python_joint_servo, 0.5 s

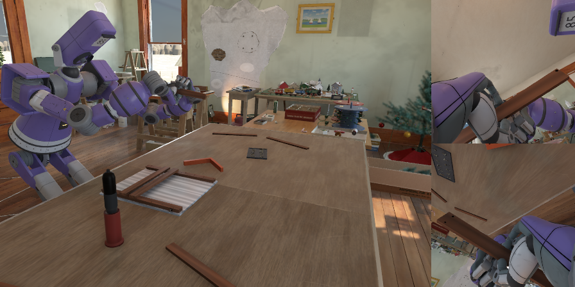R joints 104 5 -41 69 -78 77 -38, 568 174 1070, -8 96 26, -18 24 -95, 11, tips 17 28 106, 18 64 108, 6 45 63, -10 43 55. L joints 76 36 -10 81 141 -69 -57, 560 158 1070, 8 -96 -27, -17 26 -95, 20, tips 17 -22 108, 17 -69 108, 6 -44 64, -10 -43 56. Torso joints 309. Base. Camera 1259 -990 1237, -38 88 -29, 91 41 2
right.servo_j([1.812, 0.079, -0.708, 1.209, -1.363, 1.340, -0.663])
right.gripper.move(0.011)
right.move_thumb(0.017, 0.028, 0.106)
right.move_index(0.018, 0.064, 0.108)
right.move_middle(0.006, 0.045, 0.063)
right.move_ring(-0.010, 0.043, 0.055)
left.servo_j([1.324, 0.621, -0.174, 1.420, 2.465, -1.205, -1.002])
left.gripper.move(0.020)
left.move_thumb(0.017, -0.022, 0.108)
left.move_index(0.017, -0.069, 0.108)
left.move_middle(0.006, -0.044, 0.064)
left.move_ring(-0.010, -0.043, 0.056)
torso.move(0.309)
base.move(0.000, 0.000, 0.000)

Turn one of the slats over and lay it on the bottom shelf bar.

right.gripper.move(0.000)
right.move_thumb(0.017, 0.033, 0.104)
right.move_index(0.019, 0.057, 0.105)
right.move_middle(0.006, 0.044, 0.063)
left.servo_j([1.325, 0.629, -0.167, 1.412, 2.469, -1.216, -0.999])
left.gripper.move(0.022)
left.move_thumb(0.016, -0.020, 0.106)
left.move_index(0.017, -0.073, 0.108)
left.move_middle(0.006, -0.044, 0.074)
left.move_ring(-0.010, -0.040, 0.066)
